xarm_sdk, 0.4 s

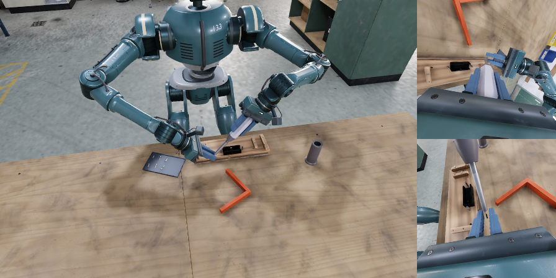R 481 -24 77, 0 73 -68, 100 0 0, 13. L 482 70 190, 0 -60 -80, -1 -80 60, 29. Base. Camera 1138 -128 819, -70 10 -70, 16 99 -2
right.set_servo_cartesian([481.1, -24.5, 77.0, 179.8, -47.2, 90.2])
right.set_gripper_position(99)
left.set_servo_cartesian([481.8, 70.1, 190.3, 143.0, 0.0, -0.5])
left.set_gripper_position(226)
base.move(0.0, 0.0, 0.0)

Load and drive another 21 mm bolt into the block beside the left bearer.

right.set_servo_cartesian([480.9, -35.7, 86.2, 179.8, -47.2, 90.1])
left.set_servo_cartesian([481.8, 75.6, 198.9, 142.9, 0.0, -0.5])
left.set_gripper_position(3)
base.move(0.0, -0.1, 0.0)
